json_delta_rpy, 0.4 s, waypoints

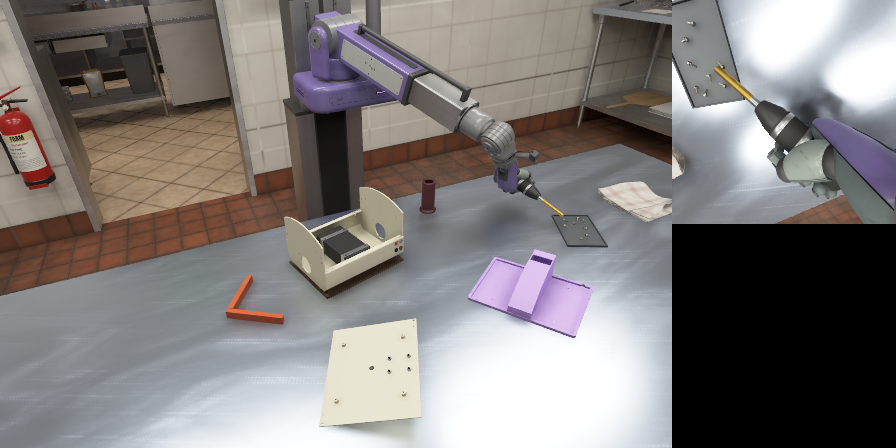R 586 374 63, -22 91 -34, 4 -34 -94, 0, tips 37 65 102, 19 31 75, 6 29 74, -8 26 69, -19 28 64. Base. Camera 1535 -523 711, -81 26 -53, 34 94 -6

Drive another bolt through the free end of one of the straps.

{"arm": {"position": {"x": 23.9, "y": -51.3, "z": -20.0}, "rotation": {"roll": -15.4, "pitch": -6.8, "yaw": 20.7}, "thumb": {"thumb_x": -3.1, "thumb_y": 9.6, "thumb_z": -6.3}, "index": {"index_x": 0.8, "index_y": -0.1, "index_z": -23.2}, "middle": {"middle_x": -0.6, "middle_y": 0.8, "middle_z": -1.0}, "ring": {"ring_x": 0.2, "ring_y": 2.9, "ring_z": -15.1}, "little": {"little_x": 1.8, "little_y": 0.3, "little_z": -0.8}}, "base": {"forward": 0.7, "left": 0.0, "turn_left": 0.0}}
